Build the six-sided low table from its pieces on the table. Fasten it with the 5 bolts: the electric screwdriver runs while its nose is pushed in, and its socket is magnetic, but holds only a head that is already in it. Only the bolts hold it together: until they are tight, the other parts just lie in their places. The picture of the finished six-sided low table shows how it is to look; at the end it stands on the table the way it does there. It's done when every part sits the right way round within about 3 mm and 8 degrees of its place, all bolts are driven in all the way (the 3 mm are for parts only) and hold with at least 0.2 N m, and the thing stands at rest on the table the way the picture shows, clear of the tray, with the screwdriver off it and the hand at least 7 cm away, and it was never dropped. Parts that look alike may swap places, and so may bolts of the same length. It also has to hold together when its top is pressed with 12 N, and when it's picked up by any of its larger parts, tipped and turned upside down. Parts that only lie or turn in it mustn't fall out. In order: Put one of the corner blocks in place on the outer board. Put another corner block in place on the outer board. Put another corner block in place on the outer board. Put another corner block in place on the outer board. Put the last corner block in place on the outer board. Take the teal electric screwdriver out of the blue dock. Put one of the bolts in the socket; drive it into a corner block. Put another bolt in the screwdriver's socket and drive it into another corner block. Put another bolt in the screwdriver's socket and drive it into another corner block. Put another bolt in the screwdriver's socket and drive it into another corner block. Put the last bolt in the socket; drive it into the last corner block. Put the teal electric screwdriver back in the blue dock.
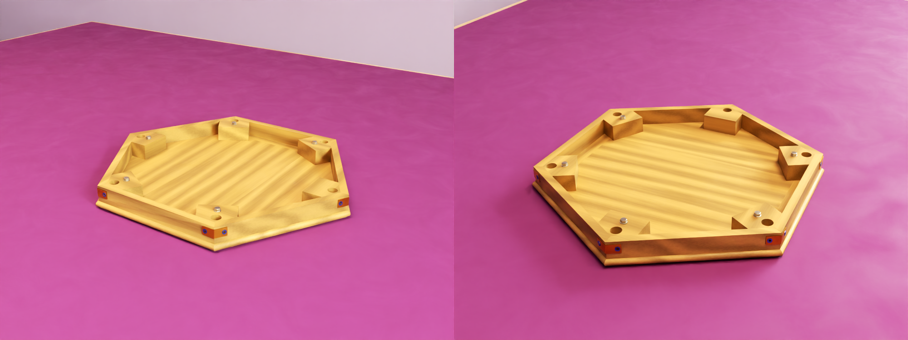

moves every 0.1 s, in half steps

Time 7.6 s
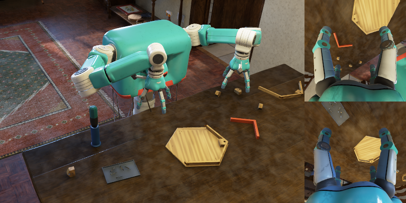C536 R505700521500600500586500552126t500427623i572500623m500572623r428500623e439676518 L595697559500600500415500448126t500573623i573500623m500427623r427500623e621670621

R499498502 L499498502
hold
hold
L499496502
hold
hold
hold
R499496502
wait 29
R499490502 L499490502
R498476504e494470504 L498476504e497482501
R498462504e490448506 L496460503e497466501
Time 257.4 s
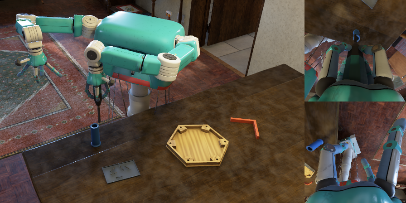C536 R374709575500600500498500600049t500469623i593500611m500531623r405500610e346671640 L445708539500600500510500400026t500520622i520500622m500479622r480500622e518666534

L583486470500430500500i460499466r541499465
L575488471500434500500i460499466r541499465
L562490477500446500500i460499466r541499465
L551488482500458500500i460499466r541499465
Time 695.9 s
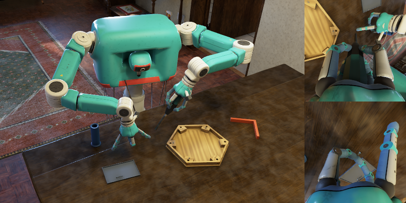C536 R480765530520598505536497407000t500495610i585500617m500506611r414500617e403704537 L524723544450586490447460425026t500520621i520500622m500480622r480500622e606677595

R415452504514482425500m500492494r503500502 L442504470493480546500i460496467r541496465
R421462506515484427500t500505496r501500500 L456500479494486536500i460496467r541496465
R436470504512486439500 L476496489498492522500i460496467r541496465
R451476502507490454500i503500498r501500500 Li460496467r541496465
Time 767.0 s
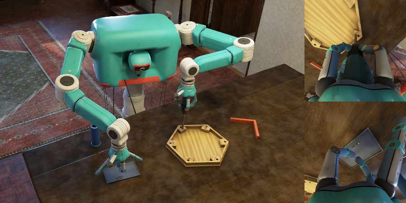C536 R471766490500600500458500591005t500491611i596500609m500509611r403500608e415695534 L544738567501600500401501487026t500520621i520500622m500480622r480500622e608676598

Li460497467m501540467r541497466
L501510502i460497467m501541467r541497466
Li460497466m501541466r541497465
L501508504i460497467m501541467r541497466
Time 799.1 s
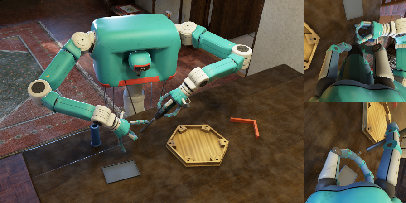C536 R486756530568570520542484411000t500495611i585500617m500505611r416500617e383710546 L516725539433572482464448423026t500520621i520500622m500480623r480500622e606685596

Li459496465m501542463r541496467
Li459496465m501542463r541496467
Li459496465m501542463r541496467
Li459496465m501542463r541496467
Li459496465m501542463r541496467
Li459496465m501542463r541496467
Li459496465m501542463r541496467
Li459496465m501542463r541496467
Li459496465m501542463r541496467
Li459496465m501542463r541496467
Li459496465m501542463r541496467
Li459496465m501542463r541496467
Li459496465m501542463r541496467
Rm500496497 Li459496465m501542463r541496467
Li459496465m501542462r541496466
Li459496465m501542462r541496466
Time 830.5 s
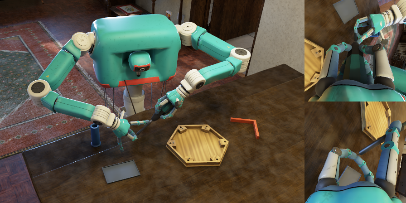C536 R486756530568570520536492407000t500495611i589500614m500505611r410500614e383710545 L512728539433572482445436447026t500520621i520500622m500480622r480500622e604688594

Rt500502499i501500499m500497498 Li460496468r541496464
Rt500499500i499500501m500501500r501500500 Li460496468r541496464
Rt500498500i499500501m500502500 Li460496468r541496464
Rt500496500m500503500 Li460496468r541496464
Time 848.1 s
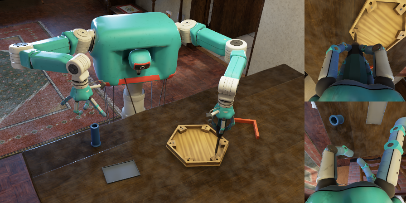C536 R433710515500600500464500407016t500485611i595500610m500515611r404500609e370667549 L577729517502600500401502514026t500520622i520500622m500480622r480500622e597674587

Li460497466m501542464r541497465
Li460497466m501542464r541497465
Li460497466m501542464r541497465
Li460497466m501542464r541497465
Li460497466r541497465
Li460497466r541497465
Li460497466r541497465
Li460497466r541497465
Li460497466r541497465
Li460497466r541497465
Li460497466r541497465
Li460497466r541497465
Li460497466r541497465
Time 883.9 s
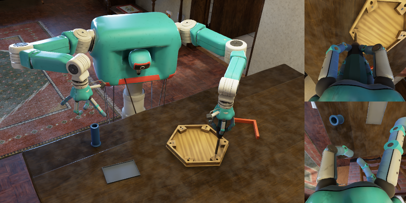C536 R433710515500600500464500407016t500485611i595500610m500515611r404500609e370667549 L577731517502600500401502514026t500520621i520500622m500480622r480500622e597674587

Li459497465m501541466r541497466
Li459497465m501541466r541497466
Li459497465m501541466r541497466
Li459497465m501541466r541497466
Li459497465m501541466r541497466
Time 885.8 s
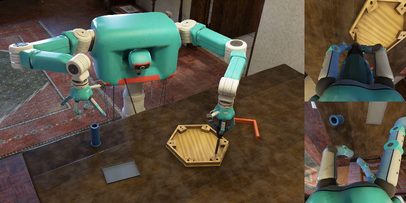C536 R433710515500600500464500407016t500485611i595500610m500515611r404500609e370667549 L577730517502600500401502514026t500520621i520500622m500480622r480500622e597674587

Li459497465m501541466r541497466
L499492502i459497465m501541466r541497466
Li459497465m501541466r541497466
L499498502i459497465m501541466r541497466
L499500502i459497465m501541466r541497466
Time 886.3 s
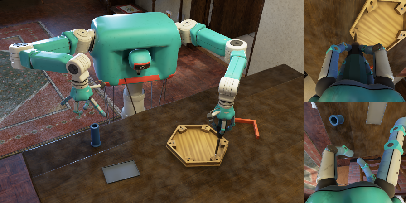C536 R433710515500600500464500407016t500485611i595500610m500515611r404500609e370667549 L577730517502600500401502514026t500520621i520500622m500480622r480500622e597674587

L499500504i459497465m501541466r541497466
L499498504i459497465m501541466r541497466
L499498502i459497465m501541466r541497466
L499500502i459497465m501541466r541497466
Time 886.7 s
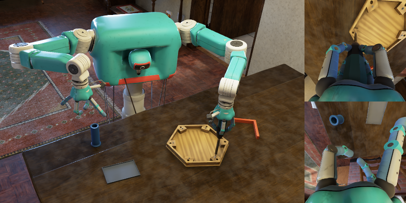C536 R433710515500600500464500407016t500485611i595500610m500515611r404500609e370667549 L577731517502600500401502514026t500520621i520500622m500480622r480500622e597675587

L499502502i459497465m501541466r541497466
L499502502i459497465m501541466r541497466
L499504502i459497465m501541466r541497466
L498506501i459497465m501541466r541497466
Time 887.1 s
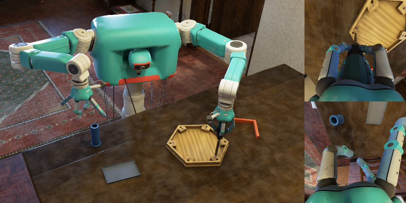C536 R433710515500600500464500407016t500485611i595500610m500515611r404500609e370667549 L577733517502600500401502514026t500520621i520500622m500480622r480500622e597676587

L498506501i459497465m501541466r541497466
L499506502i459497465m501541466r541497466
L499504504i459497465m501541466r541497466
L499500504i459497465m501541466r541497466
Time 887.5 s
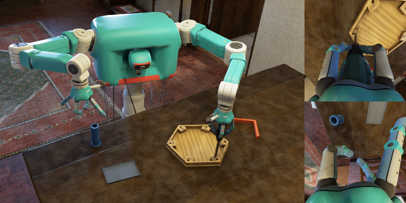C536 R433710515500600500464500407016t500485611i595500610m500515611r404500609e370667549 L577735517502600500401502514026t500520621i520500622m500480622r480500622e597677587

Li459497465m501541466r541497466
L499498502i459497465m501541466r541497466
Li459497465m501541466r541497466
Li459497465m501541466r541497466
Li459497465m501541466r541497466
Li459497465m501541466r541497466
Li459497465m501541466r541497466
Li459497465m501541466r541497466
Li459497465m501541466r541497466
Li459497465m501541466r541497466
Li459497465m501541466r541497466
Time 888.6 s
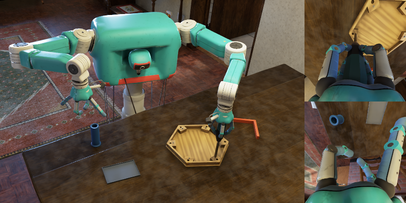C536 R433710515500600500464500407016t500485611i595500610m500515611r404500609e370667549 L577735518502600500401502514026t500520621i520500622m500480622r480500622e597677587

Li459497465m501541466r541497466
Li459497465m501541466r541497466
Li459497465m501541466r541497466
Li459497465m501541466r541497466
Li459497465m501541466r541497466
Li459497465m501541466r541497466
Li459497465m501541466r541497466
Li459497465m501541466r541497466
Li459497465m501541466r541497466
Li459497465m501541466r541497466
Li459497465m501541466r541497466
Li459497465m501541466r541497466
Li459497465m501541466r541497466
Li459497465m501541466r541497466
Li459497465m501541466r541497466
Li459497465m501541466r541497466
Li459497465m501541466r541497466
Li459497465m501541466r541497466
Li459497465m501541466r541497466
Li459497465m501541466r541497466
Lt500472481i459497465m501541466r541497466
Li459497465m501541466r541497466
Li459497465m501541466r541497466
Li459497465m501541466r541497466
Li459497465m501541466r541497466
Li459497465m501541466r541497466
Li459497465m501541466r541497466
Li459497465m501541466r541497466
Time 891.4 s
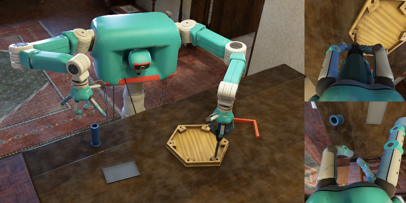C536 R433710515500600500464500407016t500485611i595500610m500515611r404500609e370667549 L577735518502600500401502514026t500520621i520500622m500480622r480500622e597677587

Li459497465m501541466r541497466
L499498502i459497465m501541466r541497466
L499502502i459497465m501541466r541497466
L499506502i459497465m501541466r541497466
L499506502i459497465m501541466r541497466
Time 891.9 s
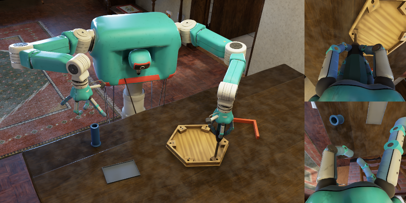C536 R433710515500600500464500407016t500485611i595500610m500515611r404500609e370667549 L577736518502600500401502514026t500520621i520500622m500480622r480500622e597677587

L499506502i459497465m501541466r541497466
L499508502i459497465m501541466r541497466
Li459497465m501541466r541497466
L501508502i459497465m501541466r541497466
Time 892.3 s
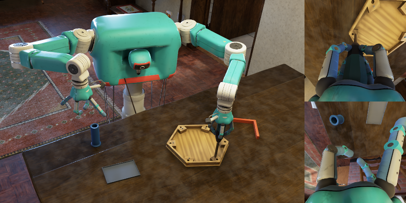C536 R433710515500600499464500407016t500485611i595500610m500515611r404500609e370667549 L577736518502600500401502514026t500520621i520500622m500480622r480500622e597677587

Li459497465m501541466r541497466
L501508502i459497465m501541466r541497466
L502510501i459497465m501541466r541497466
Li459497465m501541466r541497466
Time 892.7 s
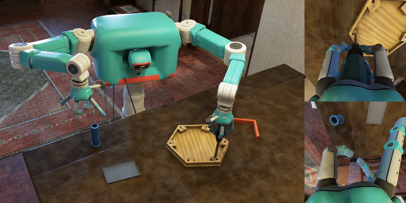C536 R433710515500600499464500407016t500485611i595500610m500515611r404500609e370667549 L577737517502600500401502514026t500520621i520500622m500480622r480500622e597677587

L499510502i459497464m501541466r541497466
Li459497464m501541466r541497466
Li459497465m501541466r541497466
L501510502i459497465m501541466r541497466
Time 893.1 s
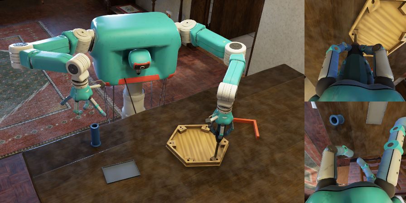C536 R433710515500600499464500407016t500485611i595500610m500515611r404500609e370667549 L577737518502600500401502514026t500520621i520500622m500480622r480500622e597678587

Li459497465m501541466r541497466
L501510502i459497465m501541466r541497466
Li459497465m501541466r541497466
L501510502i459497465m501541466r541497466
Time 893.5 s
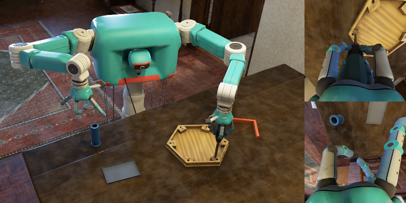C536 R433710515500600499464500407016t500485611i595500610m500515611r404500609e370667549 L577737518502600500401502514026t500520621i520500622m500480622r480500622e597678587

Li459497465m501541466r541497466
L501512502i459497465m501541466r541497466
Li459497465m501541466r541497466
L501510502i459497465m501541466r541497466
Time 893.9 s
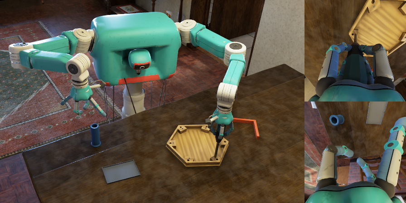C536 R433710515500600499464500407016t500485611i595500610m500515611r404500609e370667549 L577737518502600499401502514026t500520621i520500622m500480622r480500622e597678587

Li459497465m501541466r541497466
Li459497465m501541466r541497466
Li459497465m501541466r541497466
L501510502i459497465m501541466r541497466
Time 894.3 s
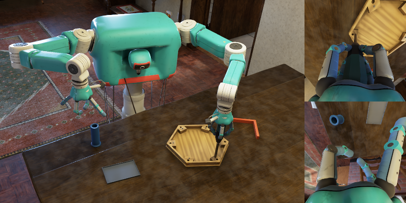C536 R433710515500600499464500407016t500485611i595500610m500515611r404500609e370667549 L577737518502600500401502514026t500520621i520500622m500480622r480500622e597678587

Li459497465m501541466r541497466
Li459497465m501541466r541497466
L502512501i459497465m501541466r541497466
Li459497465m501541466r541497466
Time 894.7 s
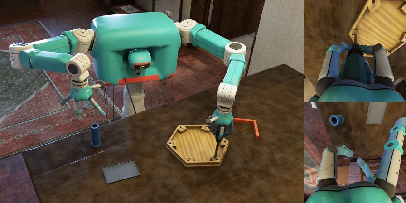C536 R433710515500600499464500407016t500485611i595500610m500515611r404500609e370667549 L577737517502600499401502514026t500520621i520500622m500480622r480500622e597678587

Li459497465m501541466r541497466
L501510502i459497465m501541466r541497466
Li459497465m501541466r541497466
L501510502i459497465m501541466r541497466
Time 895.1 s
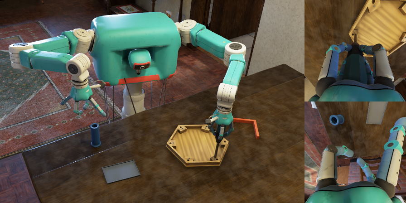C536 R433710515500600499464500407016t500485611i595500610m500515611r404500609e370667549 L577738517502600500401502514026t500520621i520500622m500480622r480500622e597678587

Li459497465m501541466r541497466
L501510502i459497465m501541466r541497466
L501512502i459497465m501541466r541497466
Li459497465m501541466r541497466
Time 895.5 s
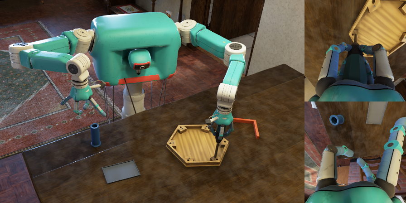C536 R433710515500600499464500407016t500485611i595500610m500515611r404500609e370667549 L577738517502600499401502514026t500520621i520500622m500480622r480500622e597678587

L501510502i459497465m501541466r541497466
Li459497465m501541466r541497466
L501510502i459497465m501541466r541497466
Li459497465m501541466r541497466
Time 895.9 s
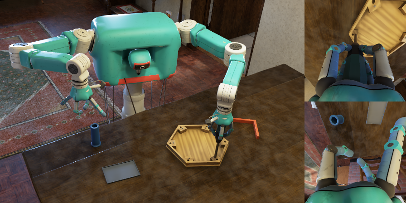C536 R433710515500600499464500407016t500485611i595500610m500515611r404500609e370667549 L577738517502600500401502514026t500520621i520500622m500480622r480500622e597678587

L501512502i459497465m501541466r541497466
Li459497465m501541466r541497466
L501510502i459497465m501541466r541497466
Li459497465m501541466r541497466
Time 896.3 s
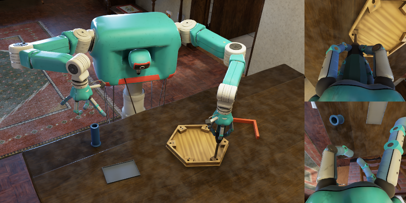C536 R433710515500600499464500407016t500485611i595500610m500515611r404500609e370667549 L577738517502600500401502514026t500520621i520500622m500480622r480500622e597678587

L501510502i459497465m501541466r541497466
L501512502i459497465m501541466r541497466
Li459497465m501541466r541497466
Li459497465m501541466r541497466
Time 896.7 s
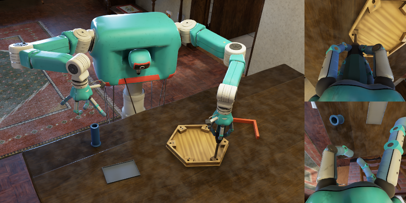C536 R433710515500600499464500407016t500485611i595500610m500515611r404500609e370667549 L577738517502600499401502513026t500520621i520500622m500480622r480500622e597678587

Li459497465m501541467r541497466
Li459497465m501541466r541497466
Li459497465m501541466r541497466
Li459497465m501541466r541497466
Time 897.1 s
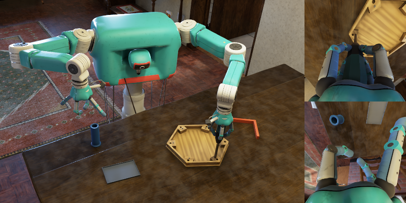C536 R433710515500600499464500407016t500485611i595500610m500515611r404500609e370667549 L577738517502600499401502513026t500520621i520500622m500480622r480500622e597678587

Li459497465m501541466r541497466
Li459497465m501541466r541497466
Li459497465m501541466r541497466
Li459497465m501541466r541497466
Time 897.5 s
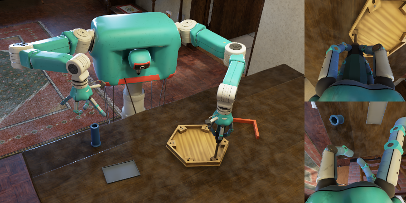C536 R433710515500600499464500407016t500485611i595500610m500515611r404500609e370667549 L577738517502600499401502514026t500520621i520500622m500480622r480500622e597678587

Li459497465m501541466r541497466
Li459497465m501541466r541497466
Li459497465m501541466r541497466
Li459497465m501541466r541497466e500520500
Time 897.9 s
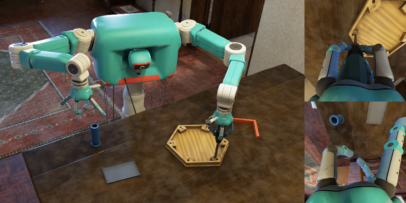C536 R433710515500600499464500407016t500485611i595500610m500515611r404500609e370667549 L577738517502600499401502514026t500520621i520500622m500480622r480500622e597678587

Li459497465m501541466r541497466
Li459497465m501541466r541497466
Li459497465m501541466r541497466
Li459497465m501541466r541497466
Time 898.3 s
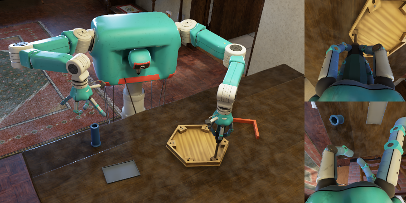C536 R433710515500600499464500407016t500485611i595500610m500515611r404500609e370666549 L577738517502600499401502514026t500520621i520500622m500480622r480500622e597680587

Li459497465m501541466r541497466
Li459497465m501541466r541497466
Li459497465m501541466r541497466
Li459497465m501541466r541497466
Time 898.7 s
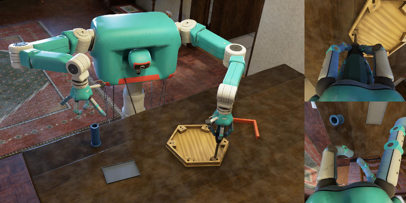C536 R433710515500600499464500407016t500485611i595500610m500515611r404500609e370666549 L577738517502600499401502514026t500520621i520500622m500480622r480500622e597680587

Li459497465m501541466r541497466
Li459497465m501541466r541497466
Li459497465m501541466r541497466
Li459497465m501541466r541497466
